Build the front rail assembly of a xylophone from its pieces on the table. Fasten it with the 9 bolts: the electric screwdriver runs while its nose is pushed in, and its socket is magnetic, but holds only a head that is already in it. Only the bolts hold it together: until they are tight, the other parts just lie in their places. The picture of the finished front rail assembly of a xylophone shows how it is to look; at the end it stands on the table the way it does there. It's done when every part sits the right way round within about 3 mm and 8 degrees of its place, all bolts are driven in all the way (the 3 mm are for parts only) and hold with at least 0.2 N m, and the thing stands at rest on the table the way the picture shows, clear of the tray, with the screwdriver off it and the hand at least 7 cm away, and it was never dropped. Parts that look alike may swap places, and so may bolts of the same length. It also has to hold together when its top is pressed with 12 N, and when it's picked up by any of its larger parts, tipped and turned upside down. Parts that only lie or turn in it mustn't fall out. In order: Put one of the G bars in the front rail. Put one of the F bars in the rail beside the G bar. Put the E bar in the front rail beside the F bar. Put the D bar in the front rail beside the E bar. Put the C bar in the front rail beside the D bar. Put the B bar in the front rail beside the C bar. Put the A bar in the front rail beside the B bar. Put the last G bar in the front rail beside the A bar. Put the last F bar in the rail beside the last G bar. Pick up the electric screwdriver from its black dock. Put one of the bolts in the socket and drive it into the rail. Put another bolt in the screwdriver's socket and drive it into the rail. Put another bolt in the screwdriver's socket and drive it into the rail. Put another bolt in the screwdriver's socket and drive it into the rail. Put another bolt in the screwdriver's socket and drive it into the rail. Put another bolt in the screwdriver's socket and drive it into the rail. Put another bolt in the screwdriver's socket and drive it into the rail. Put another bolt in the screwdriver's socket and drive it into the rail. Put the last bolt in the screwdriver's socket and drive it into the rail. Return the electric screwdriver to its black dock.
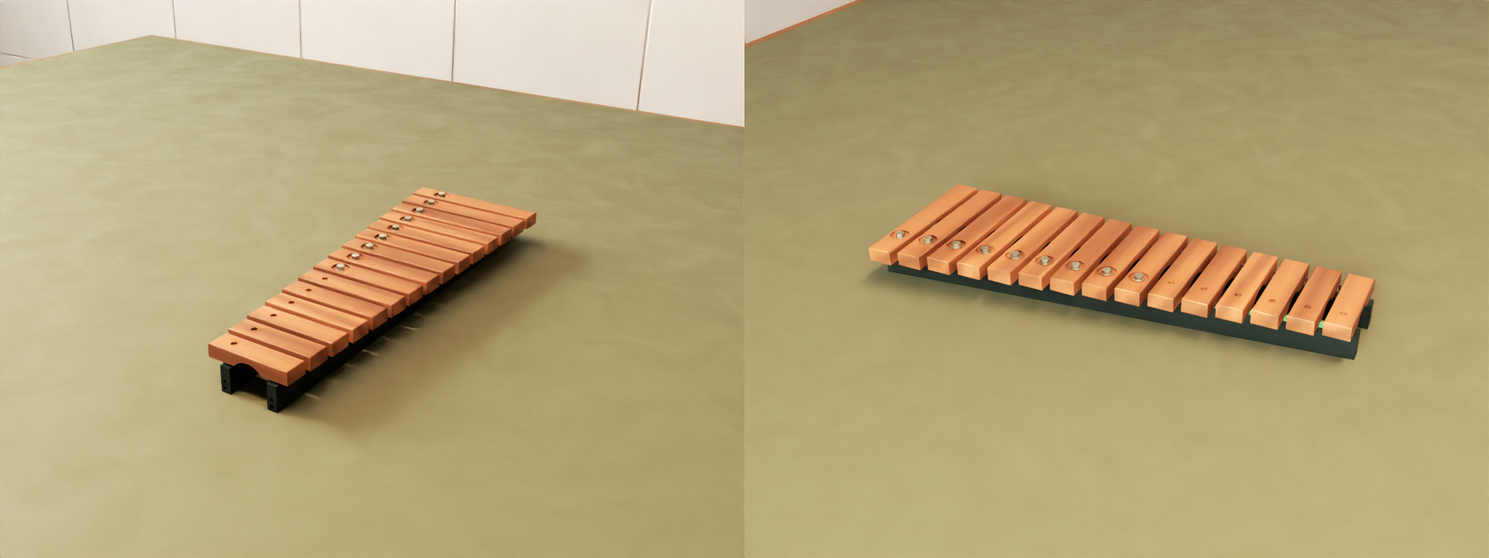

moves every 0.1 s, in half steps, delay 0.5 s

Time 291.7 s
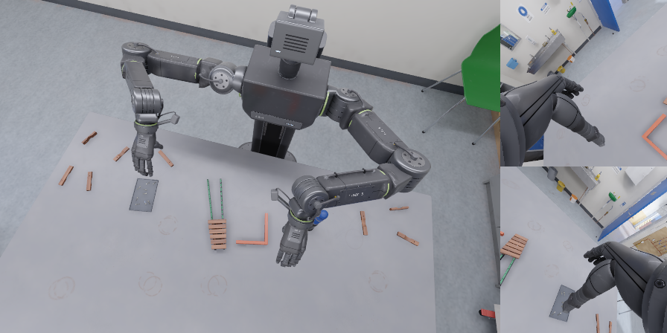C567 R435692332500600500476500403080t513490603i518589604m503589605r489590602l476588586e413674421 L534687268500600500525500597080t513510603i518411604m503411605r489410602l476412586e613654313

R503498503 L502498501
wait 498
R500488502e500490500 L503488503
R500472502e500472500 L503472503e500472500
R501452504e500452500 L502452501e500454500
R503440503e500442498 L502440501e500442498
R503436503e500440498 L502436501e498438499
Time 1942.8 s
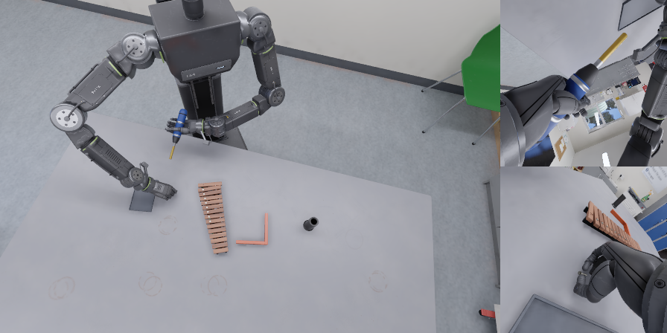C567 R424783334500600501598500482003t515528590i516551591m506536562r492533555l482533550e363685369 L429735390416447486555419479000t519450601i517442603m504464604r490458600l476456590e538735438

Rt501507497i501494497l501500498 Ll501500500
Rt501506498i501495498m500500497l501500498
Rm500500497r500500498l501500498 Lt500486493
Rr500500498l500500498
Rt500504499i500496499m500500497r500500498l500500498 Lt500485492l500501500
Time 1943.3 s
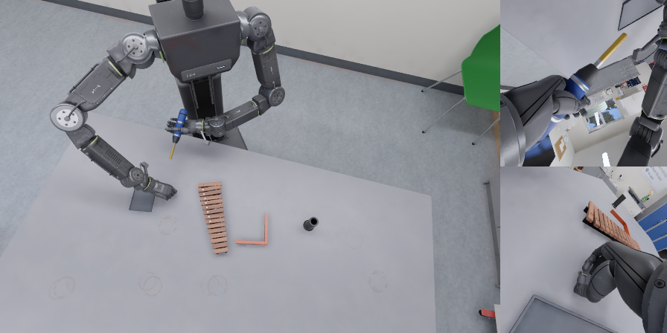C567 R424783334500600501598500482002t515529590i515550591m506536562r492533555l482533550e363685369 L429735390416447486555419479000t519450601i517442603m504464604r490458600l476456590e538735438

Rr500500498l500500498 Lt500483490
Rt500502500i500497500m500500497r500500498
Rt500501500i500498500l500501499 Lt500484491
R500500502i500499500m500501499r499501499 Lt499486493l500499500
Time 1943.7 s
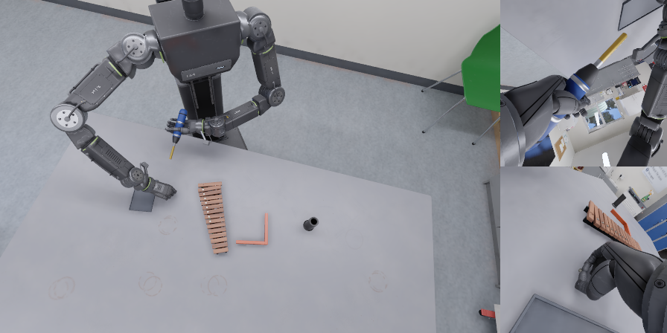C567 R424784334500600501598500482000t515534588i516546589m506536558r492533552l483533547e363685369 L429735390416447486555419479000t519451601i517442603m504464604r490458600l477456590e538735438

Rt499500500i500501500m500501501r499502500
Rt500499500m500500503r499502501l500501501 Lt499485492
Rt500499501i500501501m500500503r500501502l500500502 Lt500483490l501501500
Rm500500504r500500503l500500503 Li500507498m500504498
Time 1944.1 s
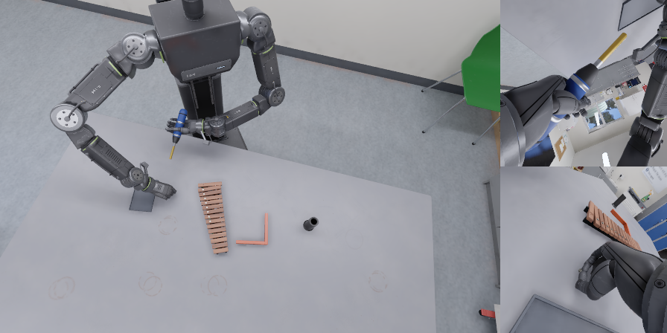C567 R424784334500600501598500482000t515534589i516546590m506536556r492533550l483533545e363685369 L429735390416447486555419479000t520451601i517443603m504464604r490458600l476456590e538735438

Rt500499501 Lt500484491
Rm500500503r500499502 Lt499486493i500508498
Rr500499502l500499502 Lt499487493i500509498m500502499l500501500
Rt500501500i500500501 Lm500502500
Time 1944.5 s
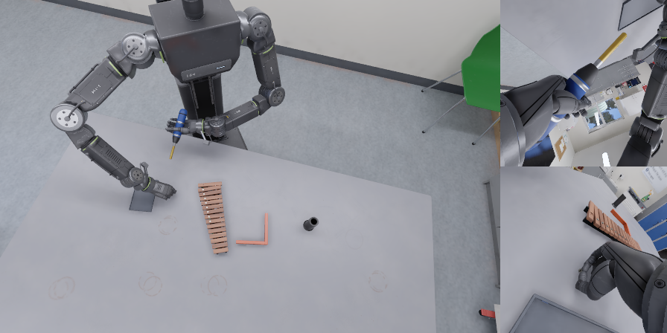C567 R424784334500600501598500482000t515534589i516546590m506537555r491535549l482534544e363685369 L429735390416447486555419479000t519452602i517443603m504463604r490458600l476455590e538735438

Rt500502499i500498500m500500499r500500499l500500499 Lt500484491
Rt500503499m500500497r500500498 Ll500499500
Ri500498499 Lt499486492
Rm500500497r500500498l501501498 Lm501504498
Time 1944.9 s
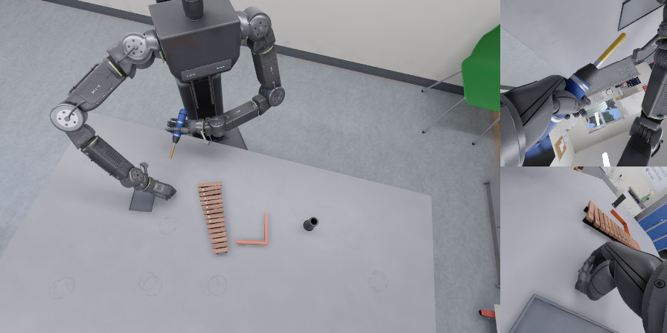C567 R424784334500600501598500482000t515533590i516546590m506537559r491534552l482534547e363685369 L429735390416447486555419479000t520450601i517442603m503464604r490458600l477456590e538735438

Rr500501498 Lt499486493l500501500
Rm500500498
Rr500501498l500500499
Lt500483490i500508498
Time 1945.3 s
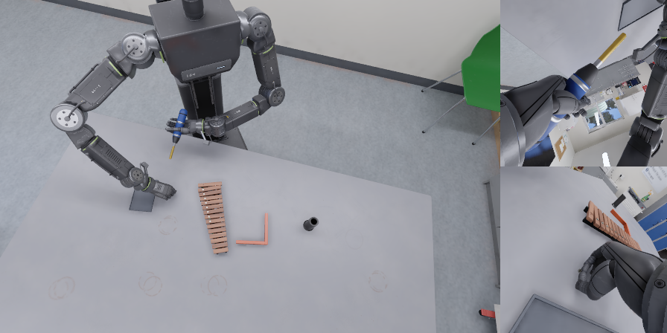C567 R424784334500600501598500482000t515534589i516545590m506537559r492534552l482533547e363685369 L429735390416447486555419479000t520450601i517442603m503462606r490458600l476456590e538735438

Ll501500500
hold
Lt499486492
Lt499487493l501501500
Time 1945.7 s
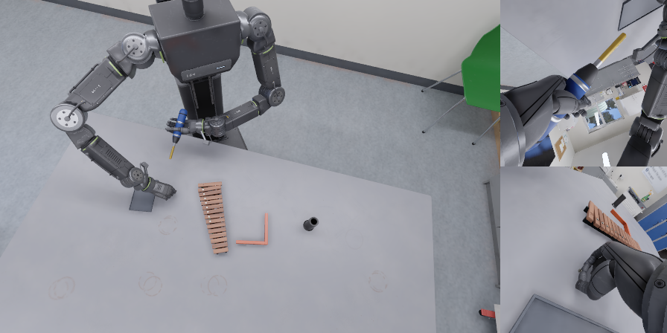C567 R424784334500600501598500482000t515534589i516546590m506537556r492535550l483534545e363685369 L429735390416447486555419479000t519452602i517443603m503462605r490458600l475455591e538735438

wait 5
Lm501504498
hold
hold
hold
R500498500508500498500
R500496500516500498500
R500494498524500496500
R501492498528500495500
R501490496530500494500 Ll500500499
R501488498531500494500i500497499
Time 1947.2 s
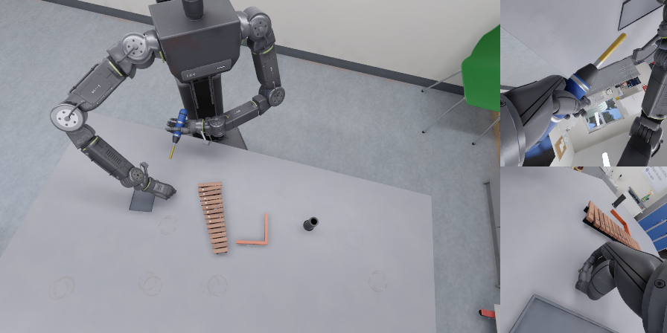C567 R424784334500600501598500482000t515534589i516546590m506537555r492535549l482534545e363685369 L429735390416447486555419479000t520451601i517442603m503463605r490458600l476455591e538735438

R501484498533500493500 L499498504
R500478498538500494500e528506478 L498498507l500501500
R499468504540500496500
R497458511541502500500
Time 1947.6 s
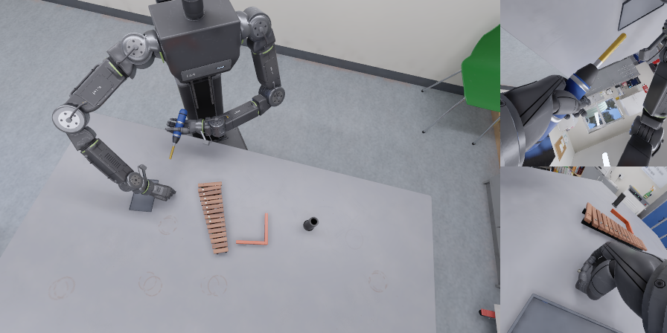C567 R424783334502599513598500482000t515534589i516546590m506537555r492535549l482534545e364687368 L429735390416447486555419479000t520451601i517442603m503463605r490458600l476455591e538735438

R495446528541504506500t500503499 Lt499486492
R492436541540508510500
R493438545533508514500 Lm501504498
R494448541524506514500 Lt498487493
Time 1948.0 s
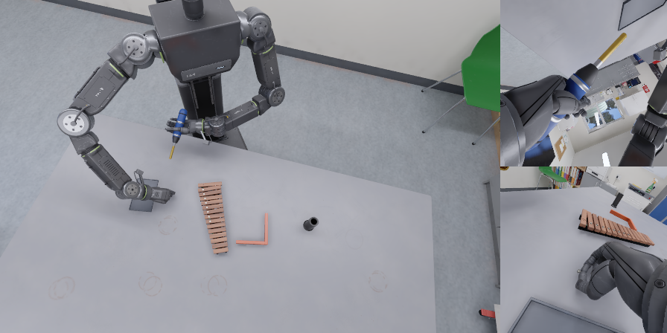C567 R424781334506594533598500482000t515534590i516545591m506537555r492535549l482534545e368689365 L428735391416447486555419479000t519451601i517442603m503463605r490458600l476455590e537735438

R497468528515504509500i501497498
R500484515 L500498502
Lt499486493
hold
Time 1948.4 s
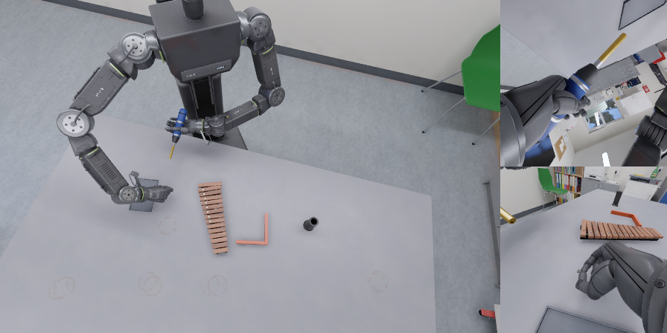C567 R423773337506585552598505481000t515534590i516545591m506537555r492535549l482534545e368686364 L428735391416447486555419479000t519450601i517442603m503463605r490458600l475456590e537735439

Lt499485492
Lt500483491
hold
Lt500484491
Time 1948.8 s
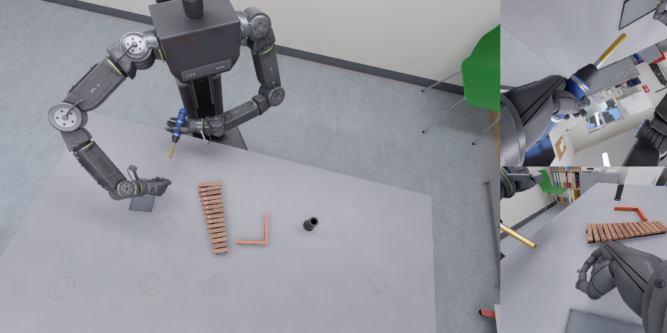C567 R422765344502578563597515479000t515534590i516545591m506537555r492535549l482534545e365682365 L428735391416447486555419479000t519451601i517442603m503463605r490458600l475456590e537735439

hold
hold
Lt499485492
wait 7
Lt500484491
hold
hold
Rt501503499 Lt499486492
hold
hold
Lt499486493
hold
Ll501500500
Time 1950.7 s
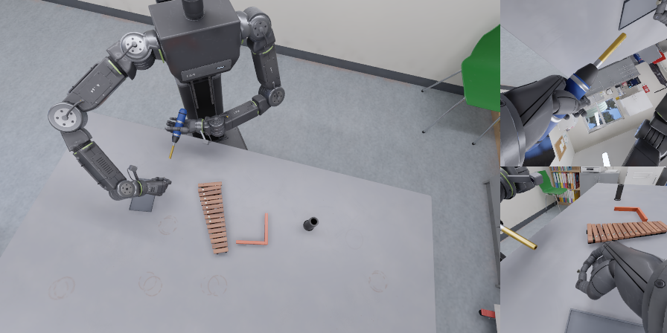C567 R422765344502577563597514479000t515534590i516545591m506537555r492535549l482534545e365682365 L428735391416447486555419479000t519450601i517442603m503463605r490458600l476456590e537735438

Lt500483491
hold
hold
hold
Ll500501500
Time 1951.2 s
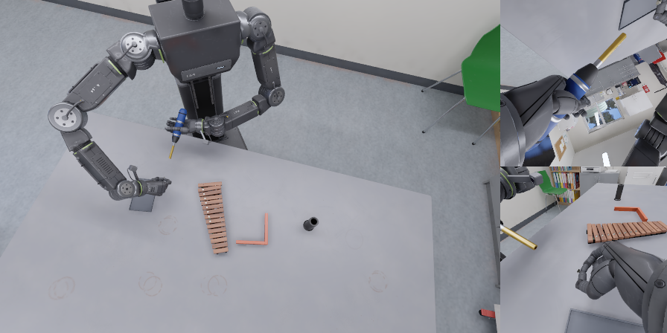C567 R422765344502577563597514479000t515535590i516545591m506537555r492535549l482534545e365682365 L428735391416447486555419479000t519452602i517443603m503463605r490458600l476456590e537735438

hold
hold
hold
Ll500499500
Lt501483491
hold
Li500507499l501501500
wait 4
L502498500500500502500
L500500485504496509500
L501500471511492518500
L499502457514488523500
L497502449518486529500t500483491
L498502445518486530500
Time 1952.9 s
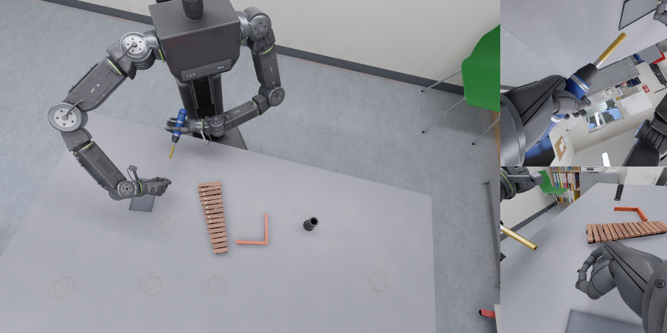C567 R422765344502577563597514479000t515535590i516545591m506537555r492535549l482534545e365682365 L428735391416447486555419479000t519452602i517442603m503463605r490458600l476455591e537735438

L500502442520486530500
L499502447517488525500
L494504454513490517500
L493506467
